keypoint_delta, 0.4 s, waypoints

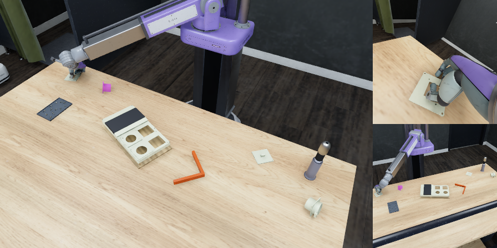R -634 1020 1411, -28 96 7, 23 0 97, 7, tips 18 29 104, 18 66 105, 6 37 87, -8 31 78, -18 32 70. Base. Camera 1021, 1 71 71, 100 -1 0

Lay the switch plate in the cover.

R500500500502500507499500494t500505500i502492499m500500500r500500500l500500500 B500500500
